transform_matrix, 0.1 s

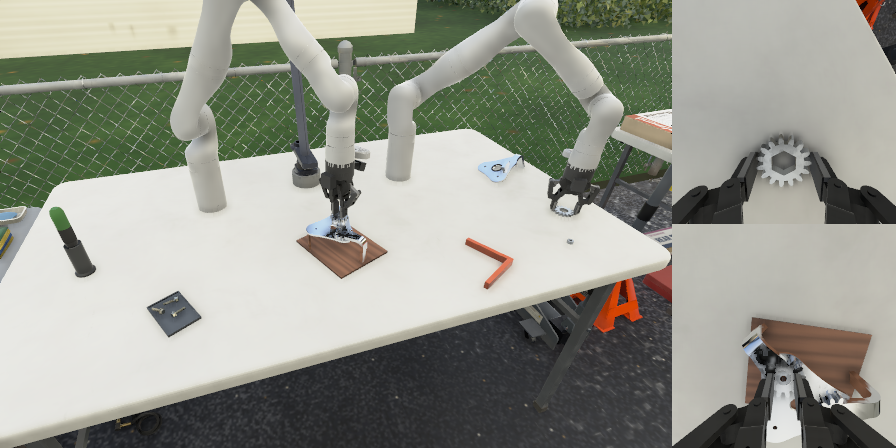R 350 9 102, 0 -1 -100, 87 50 0, 22. L 443 721 23, 0 1 -100, 61 79 0, 55. Camera 1204 -267 679, -78 24 -58, 30 95 0
right matrix: -0.501 0.865 0.005 0.350 0.865 0.501 -0.014 0.009 -0.015 -0.003 -1.000 0.102; gripper: 0.022
left matrix: -0.790 0.613 -0.002 0.443 0.613 0.790 0.006 0.721 0.006 0.003 -1.000 0.023; gripper: 0.055

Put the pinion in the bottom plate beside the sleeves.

right matrix: -0.500 0.866 0.005 0.350 0.866 0.501 -0.014 0.009 -0.014 -0.002 -1.000 0.103
left matrix: -0.791 0.612 -0.002 0.443 0.612 0.791 0.007 0.721 0.005 0.004 -1.000 0.025; gripper: 0.040
